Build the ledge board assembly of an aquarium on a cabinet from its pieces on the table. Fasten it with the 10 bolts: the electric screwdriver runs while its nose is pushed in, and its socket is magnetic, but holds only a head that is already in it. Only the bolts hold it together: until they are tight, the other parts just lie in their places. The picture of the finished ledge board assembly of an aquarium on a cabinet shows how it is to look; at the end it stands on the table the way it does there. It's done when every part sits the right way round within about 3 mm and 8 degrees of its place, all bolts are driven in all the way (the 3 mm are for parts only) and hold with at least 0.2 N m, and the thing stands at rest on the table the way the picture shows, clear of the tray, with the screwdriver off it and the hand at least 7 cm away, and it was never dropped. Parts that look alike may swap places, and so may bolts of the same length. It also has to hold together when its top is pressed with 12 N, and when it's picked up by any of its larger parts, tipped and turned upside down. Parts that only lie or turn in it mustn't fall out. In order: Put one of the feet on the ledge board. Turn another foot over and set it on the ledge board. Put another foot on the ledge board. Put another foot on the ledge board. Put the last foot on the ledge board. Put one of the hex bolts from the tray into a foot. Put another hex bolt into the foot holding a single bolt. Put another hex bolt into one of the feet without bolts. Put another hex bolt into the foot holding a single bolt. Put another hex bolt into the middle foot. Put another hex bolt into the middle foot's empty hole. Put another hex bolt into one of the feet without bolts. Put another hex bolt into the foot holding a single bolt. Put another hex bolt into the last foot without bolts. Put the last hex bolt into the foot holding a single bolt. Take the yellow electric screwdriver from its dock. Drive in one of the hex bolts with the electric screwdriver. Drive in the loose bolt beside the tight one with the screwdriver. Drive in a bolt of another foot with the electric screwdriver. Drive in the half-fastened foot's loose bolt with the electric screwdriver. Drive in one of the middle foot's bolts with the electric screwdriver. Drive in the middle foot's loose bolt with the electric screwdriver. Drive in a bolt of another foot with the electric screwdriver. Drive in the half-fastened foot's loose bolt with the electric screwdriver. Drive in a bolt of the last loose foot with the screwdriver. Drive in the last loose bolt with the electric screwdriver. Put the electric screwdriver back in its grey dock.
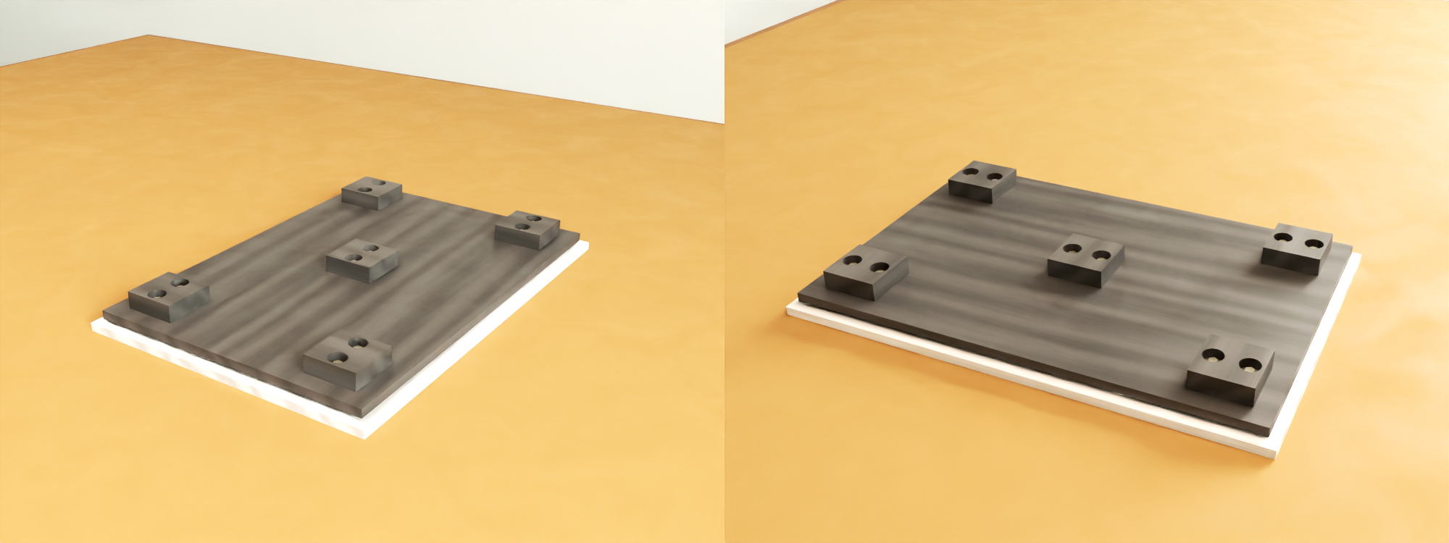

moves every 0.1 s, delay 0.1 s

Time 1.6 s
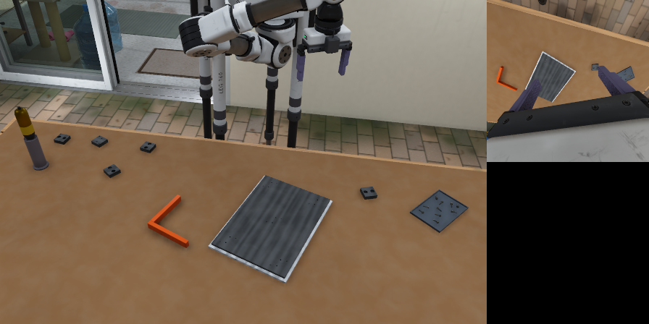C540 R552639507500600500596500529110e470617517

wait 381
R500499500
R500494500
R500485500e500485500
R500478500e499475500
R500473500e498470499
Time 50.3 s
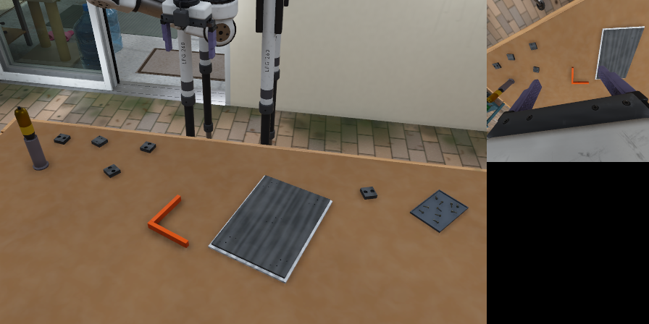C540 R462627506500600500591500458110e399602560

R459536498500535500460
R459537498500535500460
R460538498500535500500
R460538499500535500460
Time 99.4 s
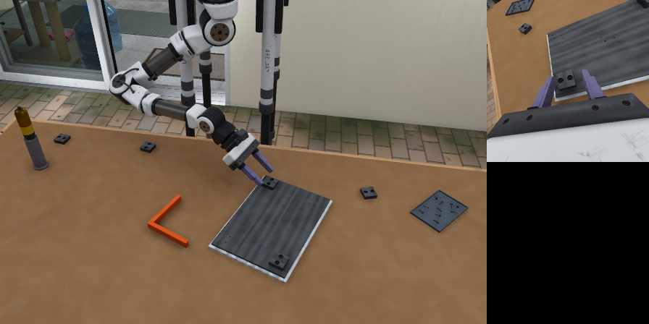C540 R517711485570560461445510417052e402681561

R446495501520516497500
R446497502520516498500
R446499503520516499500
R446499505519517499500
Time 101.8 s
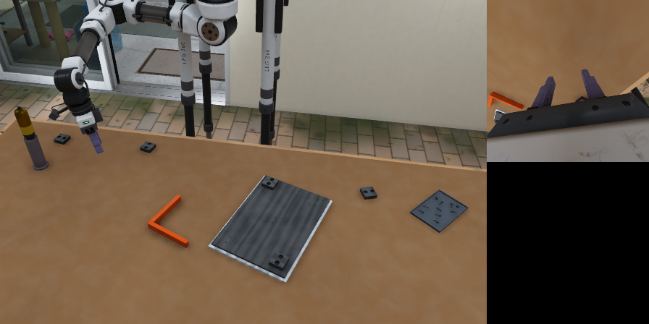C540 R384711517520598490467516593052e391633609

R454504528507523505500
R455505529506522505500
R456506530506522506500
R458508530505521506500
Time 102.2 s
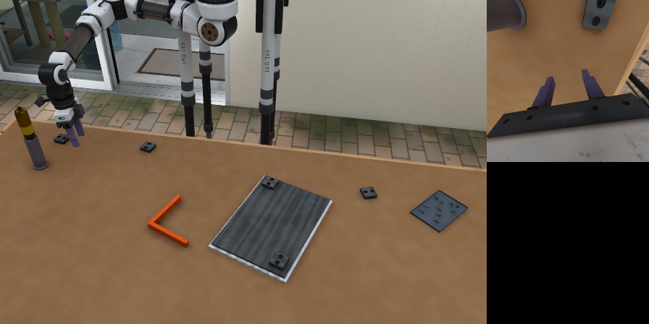C540 R364713529510599495499506600052e392630612

R461509528504520506500
R468513523503516505500
R481517514502510503500
R491519506
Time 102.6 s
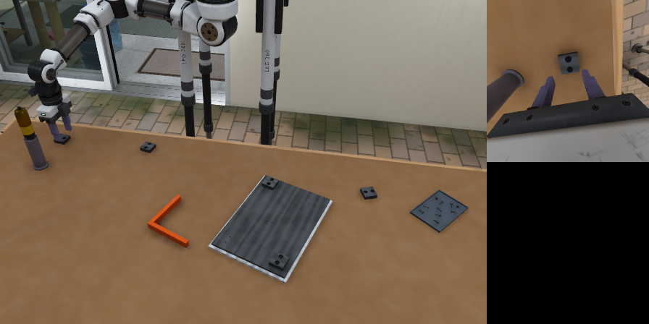C540 R348717541501600499528501596052e393630614

R497514502501501501500
R500508501
R500503500500500500500
R500501500
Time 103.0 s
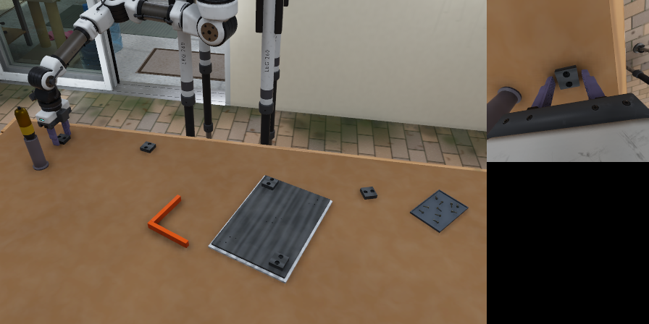C540 R345723542500600500531500595052e392633613

hold
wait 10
R500500500500500500460
R500500500500500500460
R500500500500500500460
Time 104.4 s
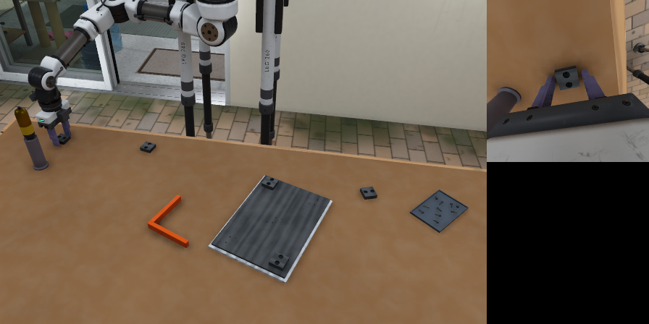C540 R345723542500600500531500595052e392633613

R500500500500500500460
R500500500500500500462
hold
R500497500
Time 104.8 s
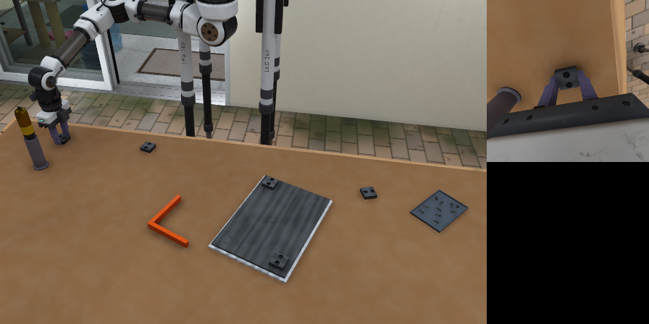C540 R345723542500600500531500595037e392633613

R501491500
R506486496500499500500
R516482488500496500500
R527483480500492500500e500490498
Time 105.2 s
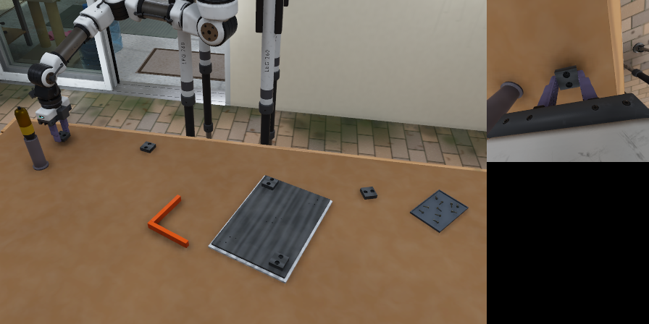C540 R347719541500600500530500595037e393631613

R537486473500490500500
R543490468500489500500
R545492467500488500500
R545494466500487499500
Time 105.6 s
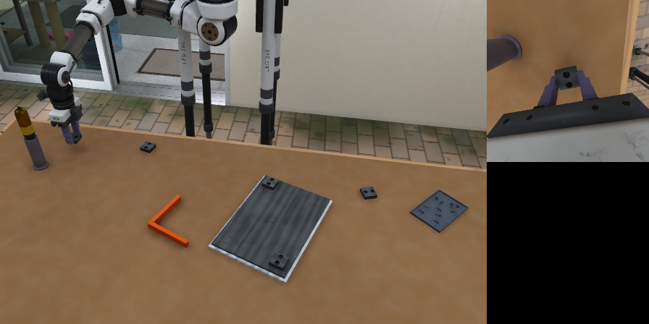C540 R363713530499600500515500599037e392626611

R544494465500488499500
R544495464500488499500
R544496465500488500500
R544497466500488500500e495502471
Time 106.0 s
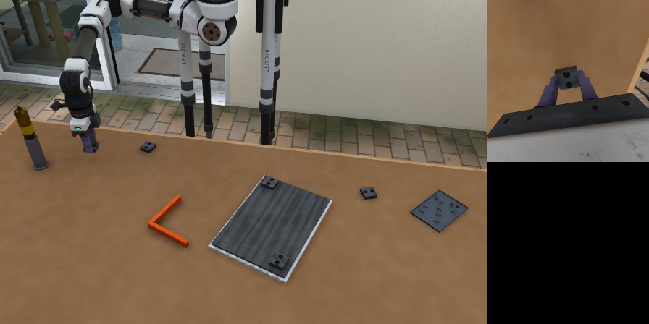C540 R382711515500600500497500600037e390624602

R543497466500488500500
R544498466500487499500
R544498465500488500500
R545498465499488500500
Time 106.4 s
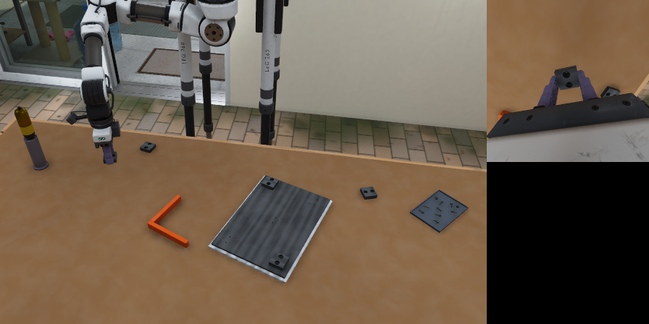C540 R401710501500600500479500598037e389624588

R544498465499488500500
R544499466500488499500
R545499465500488500500
R545499465500488500500
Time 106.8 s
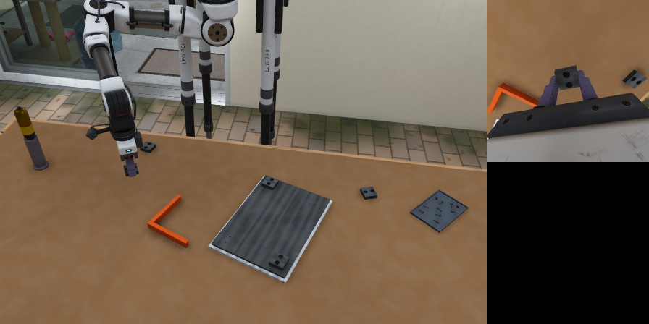C540 R420709486500600500462500592037e390625570

R545499466500487500500
R545499466500487500500
R545500465499488500500
R545500465499488499500
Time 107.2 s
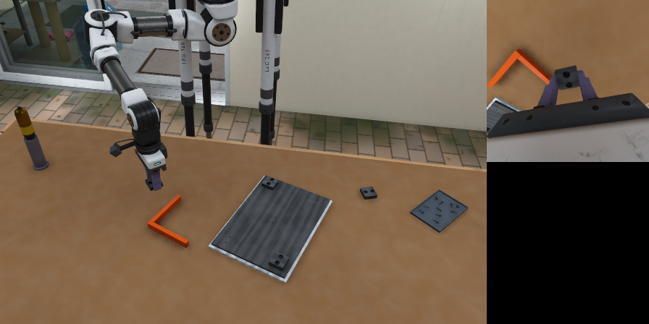C540 R440709471499600501445499584037e396626549

R544500466499488499500
R544500466500488500500
R545501466500488500500
R545502466499488500500
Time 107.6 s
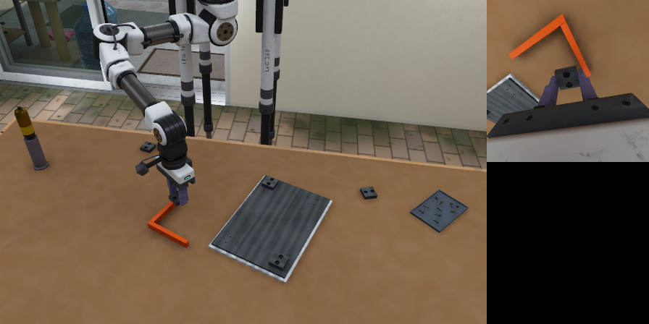C540 R462709455500600501430500571037e410630526

R545503467499488500500
R545504467499488500500
R544505466499488500500
R540507469499489500500
